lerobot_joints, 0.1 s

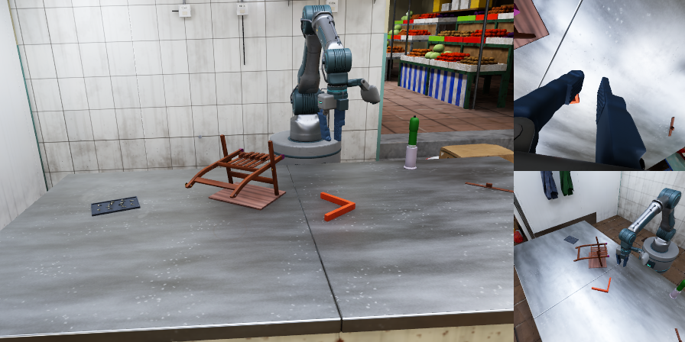R joints -1 26 90 2 67 -19, 587 11 191, -6 2 -100, -32 95 4, 26. Torso joints 55. Base. Camera 1919 -303 534, -95 3 -32, 5 100 -3
{"j1.pos": -0.5, "j2.pos": 25.9, "j3.pos": 89.9, "j4.pos": 1.6, "j5.pos": 67.3, "j6.pos": -19.0, "grip.pos": 29, "t1.pos": 54.5, "forward.pos": 0.0, "left.pos": 0.0, "turn_left.pos": 0.0}

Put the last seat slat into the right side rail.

{"j1.pos": -5.8, "j2.pos": 26.3, "j3.pos": 90.4, "j4.pos": 2.1, "j5.pos": 64.6, "j6.pos": -8.0, "grip.pos": 29, "t1.pos": 54.5, "forward.pos": 0.0, "left.pos": 0.3, "turn_left.pos": 0.0}
